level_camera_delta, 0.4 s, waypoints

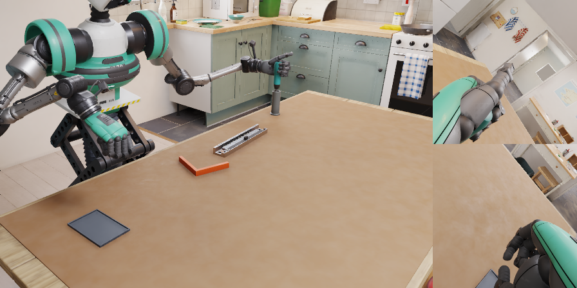R -258 483 972, 0 100 0, 93 0 -36, 1, tips 17 35 106, 18 59 108, 6 43 74, -10 40 66, -21 39 59. L 309 419 1778, 33 -2 -94, -94 2 -33, 0, tips 65 -95 79, 21 -43 78, 5 -43 79, -11 -36 77, -29 -48 76. Base. Camera 658, 0 41 91, 100 -1 0

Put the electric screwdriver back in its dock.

R500500500500500500499t500500500i500499500m500500500l500500500 L500505499501500500500t499500500i500500498m500500498r500499496l500500500
